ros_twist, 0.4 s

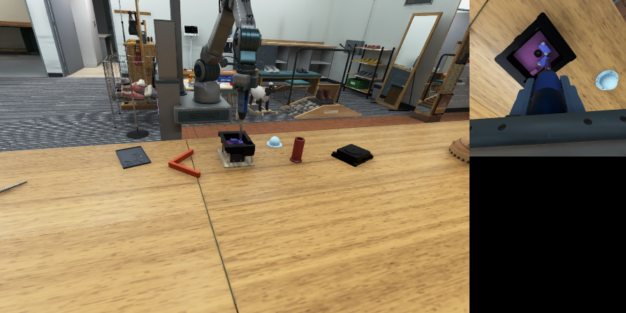R 88 -520 200, -1 0 -100, 62 78 0, 33. Base. Camera -208 -1335 458, 28 84 -47, 95 -29 6

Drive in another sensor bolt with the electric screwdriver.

twist: {linear: {x: 0.003, y: 0.001, z: -0.007}, angular: {x: 0.00, y: 0.00, z: 0.00}}
gripper: {position: 0.023}
cmd_vel: {linear: {x: 0.000, y: 0.000}, angular: {z: 0.000}}
